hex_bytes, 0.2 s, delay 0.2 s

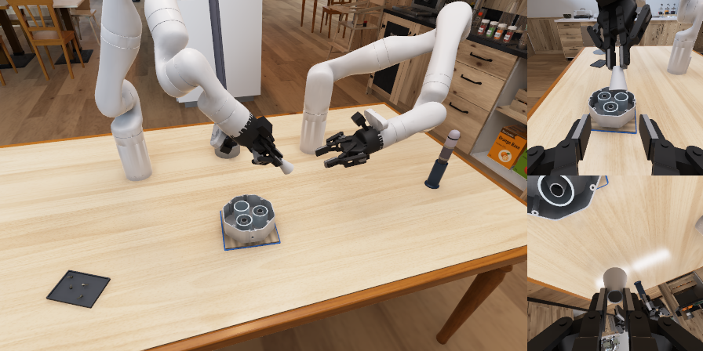R 39 453 673, 63 76 19, 6 -29 96, 17. L 186 475 712, -92 26 -28, -28 2 96, 52. Camera 1438, 1 61 79, 100 -2 0

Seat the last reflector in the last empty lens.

95A7BA83B8D0A1872CDAE8098057F880080080063A
